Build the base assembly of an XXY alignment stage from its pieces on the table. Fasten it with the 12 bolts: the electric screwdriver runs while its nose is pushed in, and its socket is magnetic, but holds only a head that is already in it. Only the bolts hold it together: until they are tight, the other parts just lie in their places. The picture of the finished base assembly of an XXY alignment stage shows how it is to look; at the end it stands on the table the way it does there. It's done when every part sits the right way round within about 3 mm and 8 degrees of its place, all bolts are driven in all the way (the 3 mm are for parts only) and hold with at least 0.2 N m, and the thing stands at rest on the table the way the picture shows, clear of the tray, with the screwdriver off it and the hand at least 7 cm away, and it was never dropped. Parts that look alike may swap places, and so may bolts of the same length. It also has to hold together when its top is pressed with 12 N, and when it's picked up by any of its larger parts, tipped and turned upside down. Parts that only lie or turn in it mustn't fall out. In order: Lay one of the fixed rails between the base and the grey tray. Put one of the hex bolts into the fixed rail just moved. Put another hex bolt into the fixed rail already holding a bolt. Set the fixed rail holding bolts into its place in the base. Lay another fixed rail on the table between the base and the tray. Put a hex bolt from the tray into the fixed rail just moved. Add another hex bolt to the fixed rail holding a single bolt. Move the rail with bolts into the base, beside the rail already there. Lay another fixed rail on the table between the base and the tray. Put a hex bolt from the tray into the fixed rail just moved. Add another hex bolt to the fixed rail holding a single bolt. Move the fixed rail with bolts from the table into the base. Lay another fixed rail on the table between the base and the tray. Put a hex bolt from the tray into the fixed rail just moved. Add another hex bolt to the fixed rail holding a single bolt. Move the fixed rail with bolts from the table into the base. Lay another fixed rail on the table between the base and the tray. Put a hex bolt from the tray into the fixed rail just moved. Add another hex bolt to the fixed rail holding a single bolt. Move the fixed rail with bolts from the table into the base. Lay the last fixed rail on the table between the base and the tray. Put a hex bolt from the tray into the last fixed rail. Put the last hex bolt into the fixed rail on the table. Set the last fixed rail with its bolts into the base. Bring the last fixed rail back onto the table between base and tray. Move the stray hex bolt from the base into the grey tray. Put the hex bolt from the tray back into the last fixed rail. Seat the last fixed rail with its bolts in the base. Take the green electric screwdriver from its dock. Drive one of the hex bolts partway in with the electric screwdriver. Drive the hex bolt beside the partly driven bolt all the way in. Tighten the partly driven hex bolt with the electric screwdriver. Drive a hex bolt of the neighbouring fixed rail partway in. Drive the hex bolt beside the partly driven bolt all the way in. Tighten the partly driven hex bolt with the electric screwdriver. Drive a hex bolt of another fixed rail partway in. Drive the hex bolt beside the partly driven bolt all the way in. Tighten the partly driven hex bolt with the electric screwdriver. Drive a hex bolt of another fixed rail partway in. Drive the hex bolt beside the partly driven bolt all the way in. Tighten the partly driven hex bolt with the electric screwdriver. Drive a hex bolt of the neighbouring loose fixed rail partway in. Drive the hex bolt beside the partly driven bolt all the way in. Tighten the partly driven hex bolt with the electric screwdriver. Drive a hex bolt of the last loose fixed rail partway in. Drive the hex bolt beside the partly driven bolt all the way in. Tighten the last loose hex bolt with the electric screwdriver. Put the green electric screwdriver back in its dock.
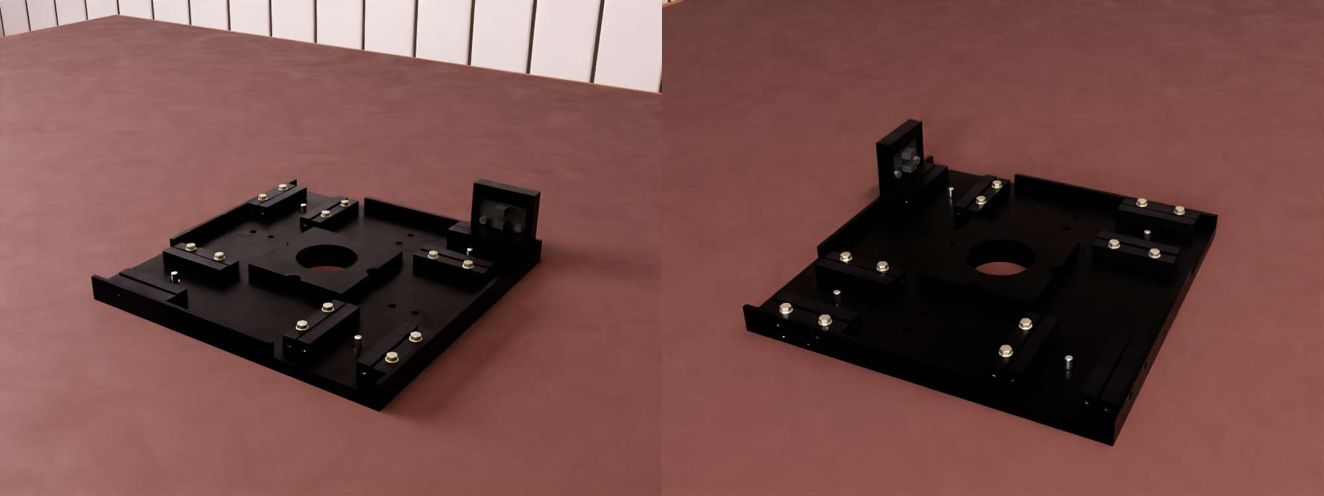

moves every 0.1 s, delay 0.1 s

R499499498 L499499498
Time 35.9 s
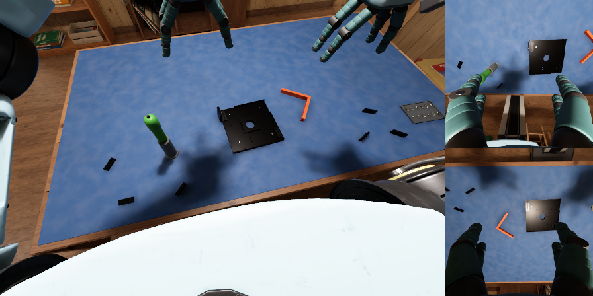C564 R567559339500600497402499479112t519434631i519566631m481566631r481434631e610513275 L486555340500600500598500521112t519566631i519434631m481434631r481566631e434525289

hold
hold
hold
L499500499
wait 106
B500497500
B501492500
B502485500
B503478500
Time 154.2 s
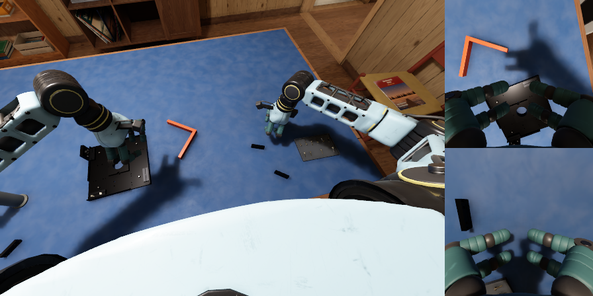C563 R548643347486599503518499598019t519482608i519517608m481517608r481482608e606576289 L440610308520598497487500401026t519521609i519479609m481479609r481521609e380567251

R481496479t500509494i500487491m500487491r500513491
R475496473t500507496i500491495m500491495r500509495
R472496469t500497503i500507506m500507506r500493506
R470497467
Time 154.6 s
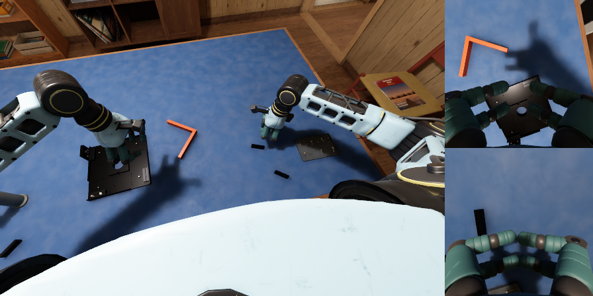C563 R542642340486599503519499598001t519489606i519506602m481507602r481493602e606577289 L440610308520598497487500401026t519521609i519479609m481479609r481521609e380567251

R469497467
R472498470i500505503
R477500475
R484505481r500499501
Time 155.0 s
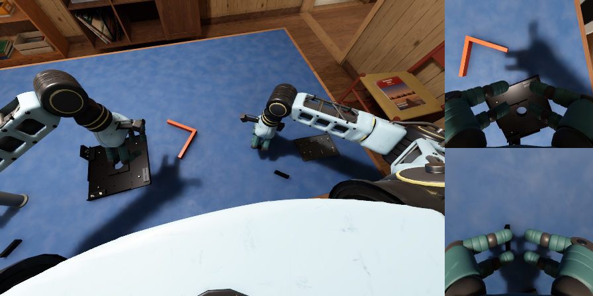C563 R534642332486599503519499598015t519484609i519515608m481515609r481485608e605580289 L440610308520598497487500401026t519521609i519479609m481479609r481521609e380567251

R491509488
R496512494
R499514497
R500514499
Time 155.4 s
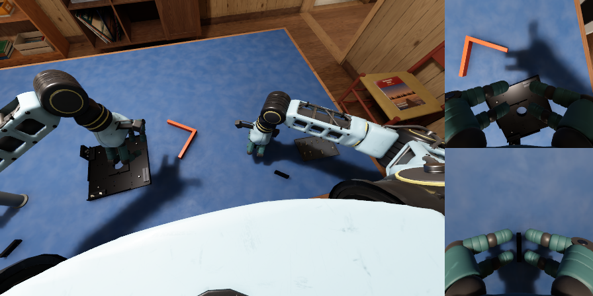C563 R530645329486599503519500598015t519484609i519516609m481516609r481484609e603583289 L440610308520598497487500401026t519521609i519479609m481479609r481521609e380567251

R501512500e499502501
R501509502
R501506503
R501503505
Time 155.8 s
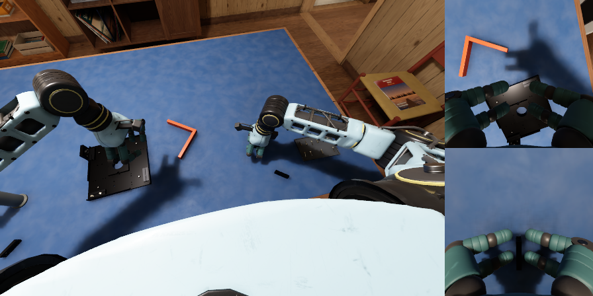C563 R531648329486599503519500598015t519484609i519516609m481516609r481484609e602583289 L440610308520598497487500401026t519521609i519479609m481479609r481521609e380567251

R501502505
R501501505
R501500505
R501500504
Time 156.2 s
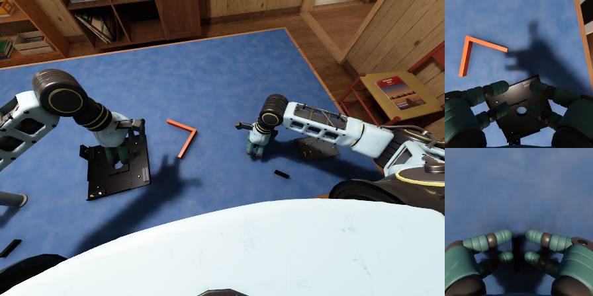C563 R531649331486599503519500598015t519484609i519516609m481516609r481484609e602583289 L440610308520598497487500401026t519521609i519479609m481479609r481521609e380567251

Rt500496500i500504500m500504500r500496500
Rt500493500i500507500m500508500r500493500
R500499500m500507500
Rt500496500
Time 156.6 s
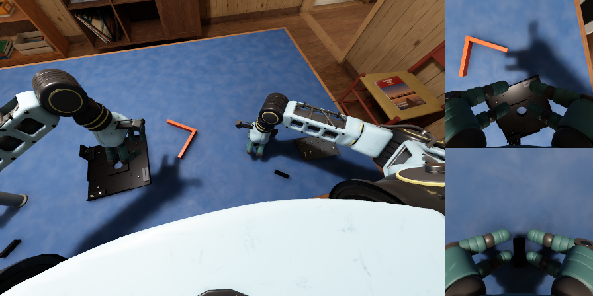C563 R531649332486599503519500598026t519479609i519521609m481521609r481479609e602583289 L440610308520598497487500401026t519521609i519479609m481479609r481521609e380567251

hold
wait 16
R500498499
R501495499
R501489499
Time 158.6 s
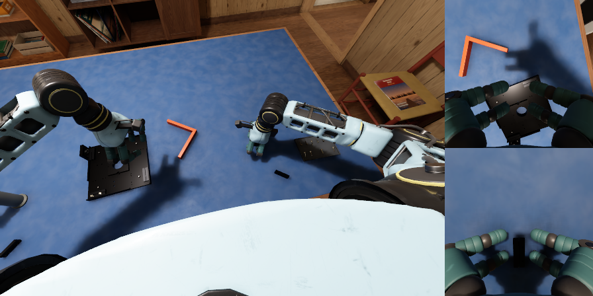C563 R531648332486599503519500598030t519477609i519523609m481523609r481477609e602583289 L440610308520598497487500401026t519521609i519479609m481479609r481521609e380567251

R503483499t500501500i500499500m500499500r500502500
R506478498t500503499i500495498m500495498r500505498
R511475497t500506497i500491495m500491495r500510495
R517477496t500508496i500489494m500489494r500511494
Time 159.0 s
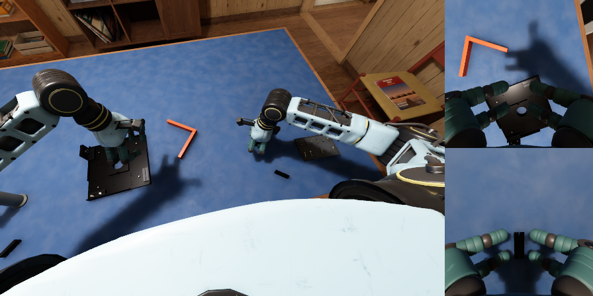C563 R532644332486599503519499598026t519479608i519521608m481521608r481480608e603581289 L440610308520598497487500401026t519521609i519479609m481479609r481521609e380567251

R520481496t500499501i500502502m500502502r500498501
R520489496
R517495497r500493504
hold
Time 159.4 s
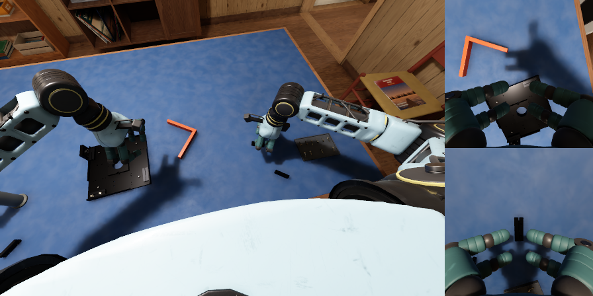C563 R538638331486599503519499598024t519479609i519520609m481520609r481481608e609575287 L440610308520598497487500401026t519521609i519479609m481479609r481521609e380567251

R506500498
hold
R501500499
hold
hold
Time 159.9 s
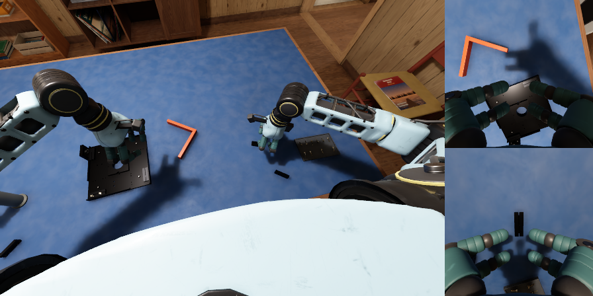C563 R540638330486599503519500598025t519479609i519521609m481521609r481480609e610574286 L440610308520598497487500401026t519521609i519479609m481479609r481521609e380567251

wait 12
R497501500
R493504500
R487508501
R481511501
R479514502
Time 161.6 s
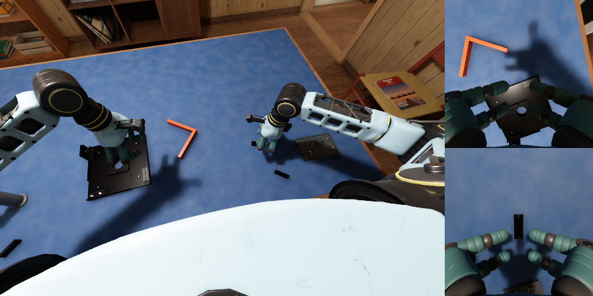C563 R537640331486599503519500598025t519479609i519521609m481521609r481479609e607577288 L440610308520598497487500401026t519521609i519479609m481479609r481521609e380567251

R480516502
R485516502
R490515501
R495513500
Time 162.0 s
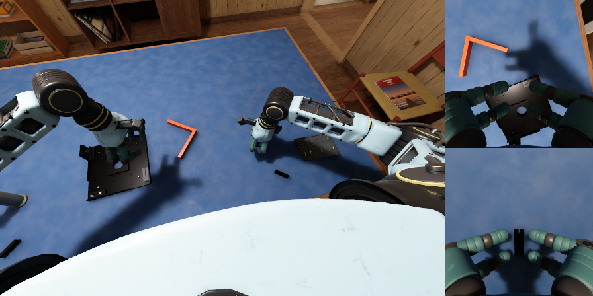C563 R532644332486599503519500598026t519479609i519521609m481521609r481479609e603581289 L440610308520598497487500401026t519521609i519479609m481479609r481521609e380567251

R498511499
R500508499
R500506499
hold
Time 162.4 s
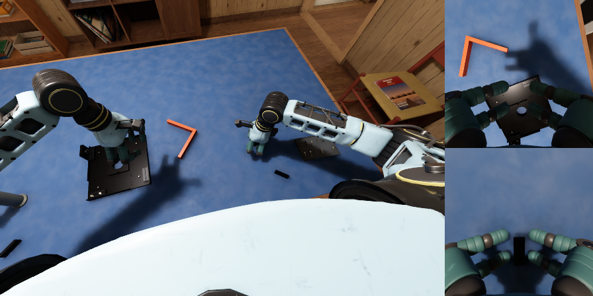C563 R531648332486599503519500598026t519479609i519521609m481521609r481479609e601583289 L440610308520598497487500401026t519521609i519479609m481479609r481521609e380567251

R500501499
hold
Rt500505500i500495500m500495500r500505500
hold
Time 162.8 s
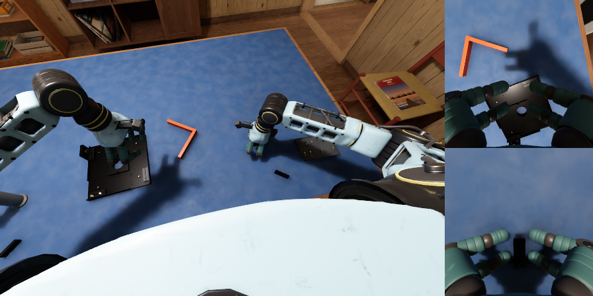C563 R531649332486599503519500598024t519480609i519520609m481520609r481480609e601583289 L440610308520598497487500401026t519521609i519479609m481479609r481521609e380567251

Rt500505500i500495500m500495500r500505500
Rt500505500i500495500m500495500r500505500
Rt500505500i500495500m500495500r500505500
Rt500505500i500495500m500495500r500505500
